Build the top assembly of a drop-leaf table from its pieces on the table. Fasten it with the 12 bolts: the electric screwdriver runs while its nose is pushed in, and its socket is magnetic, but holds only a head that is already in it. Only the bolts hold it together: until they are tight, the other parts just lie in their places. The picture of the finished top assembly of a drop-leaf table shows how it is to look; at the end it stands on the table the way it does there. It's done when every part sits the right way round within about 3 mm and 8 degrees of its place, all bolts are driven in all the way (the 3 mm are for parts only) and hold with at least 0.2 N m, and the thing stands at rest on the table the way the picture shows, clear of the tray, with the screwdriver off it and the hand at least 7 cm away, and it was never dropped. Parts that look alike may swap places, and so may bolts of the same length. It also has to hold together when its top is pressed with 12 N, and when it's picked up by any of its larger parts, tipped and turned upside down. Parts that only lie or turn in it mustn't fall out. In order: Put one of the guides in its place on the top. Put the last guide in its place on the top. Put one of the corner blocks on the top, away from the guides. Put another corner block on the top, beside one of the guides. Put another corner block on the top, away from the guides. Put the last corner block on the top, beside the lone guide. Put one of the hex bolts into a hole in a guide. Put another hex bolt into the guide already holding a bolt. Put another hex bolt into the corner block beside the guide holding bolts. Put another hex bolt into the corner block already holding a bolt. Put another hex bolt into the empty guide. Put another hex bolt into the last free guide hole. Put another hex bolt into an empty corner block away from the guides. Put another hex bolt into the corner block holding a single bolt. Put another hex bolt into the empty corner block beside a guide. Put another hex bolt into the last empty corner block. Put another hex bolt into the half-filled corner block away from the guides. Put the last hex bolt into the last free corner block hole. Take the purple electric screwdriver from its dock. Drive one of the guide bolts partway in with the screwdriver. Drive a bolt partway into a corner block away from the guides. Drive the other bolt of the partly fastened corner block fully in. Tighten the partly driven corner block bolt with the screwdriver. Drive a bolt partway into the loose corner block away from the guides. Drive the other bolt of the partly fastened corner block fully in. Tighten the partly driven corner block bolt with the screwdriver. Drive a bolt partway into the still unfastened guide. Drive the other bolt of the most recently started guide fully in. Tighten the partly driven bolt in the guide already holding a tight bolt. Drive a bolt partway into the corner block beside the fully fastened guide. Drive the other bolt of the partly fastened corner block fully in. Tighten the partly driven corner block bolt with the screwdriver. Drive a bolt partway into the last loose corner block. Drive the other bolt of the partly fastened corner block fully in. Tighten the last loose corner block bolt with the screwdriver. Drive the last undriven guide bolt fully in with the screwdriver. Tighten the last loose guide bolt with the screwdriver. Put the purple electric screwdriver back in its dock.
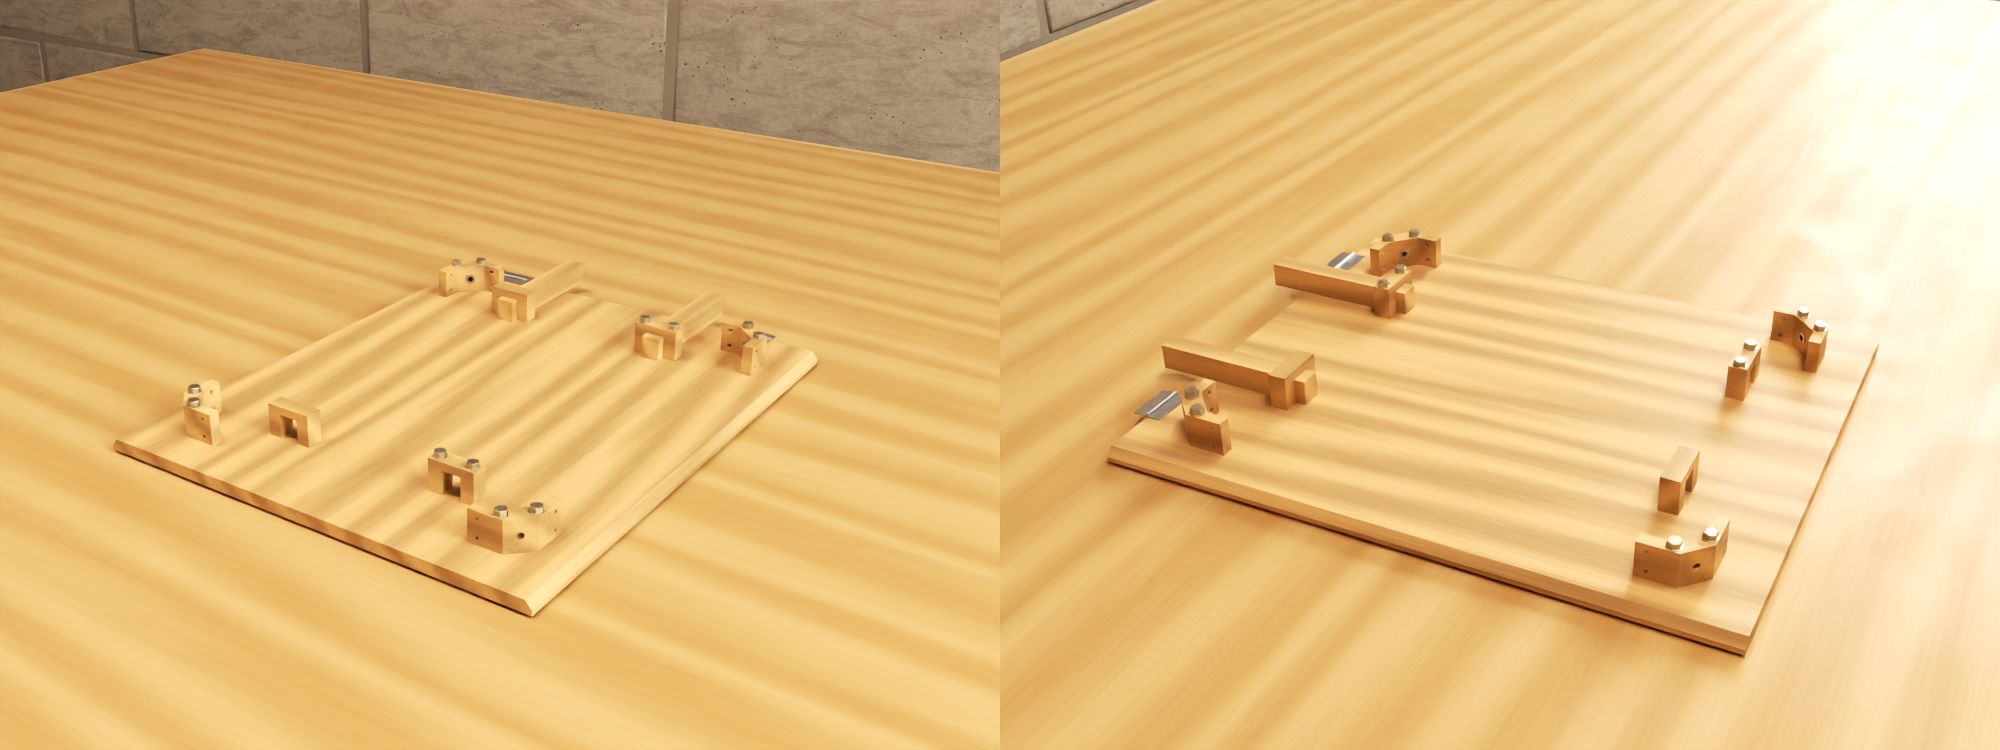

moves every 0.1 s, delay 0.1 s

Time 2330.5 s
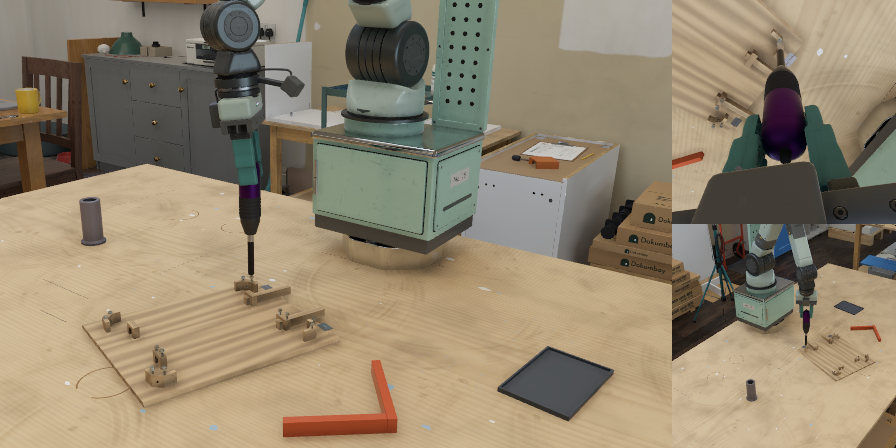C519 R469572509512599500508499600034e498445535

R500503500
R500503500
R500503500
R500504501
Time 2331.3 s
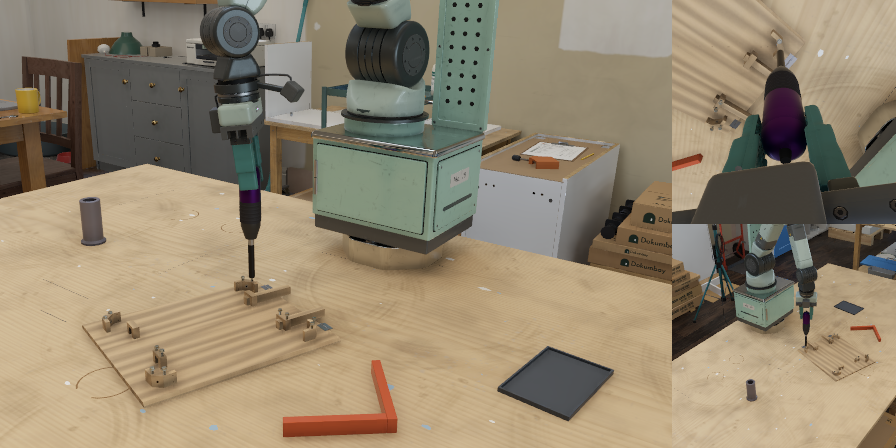C519 R469574509512599500508499600034e496446534

R500503500
R500503500
R500503500499500501500
hold
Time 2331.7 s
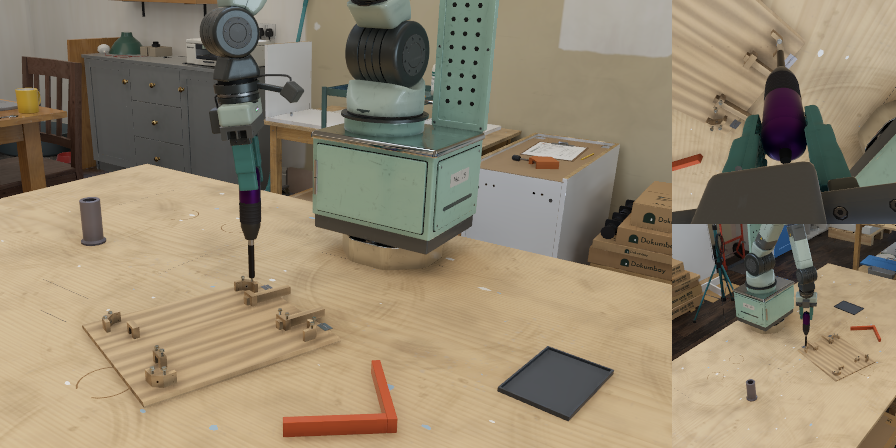C519 R469574509512599500508499600034e496446534

hold
hold
hold
R500503500
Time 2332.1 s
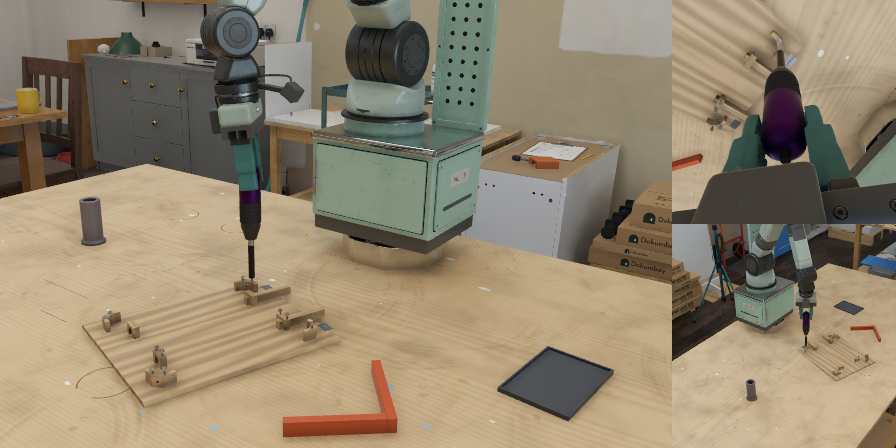C519 R469575509512599500508499600034e496446534

hold
hold
hold
R500503499
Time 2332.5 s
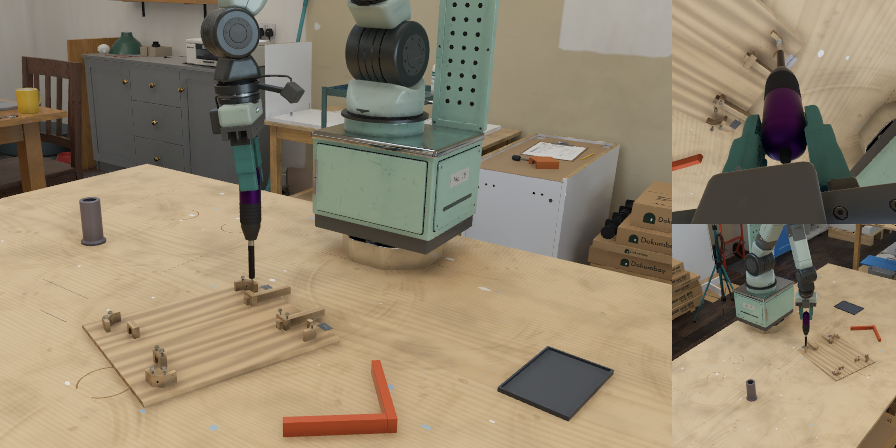C519 R469575509512599499508500600034e496446534

hold
hold
hold
hold
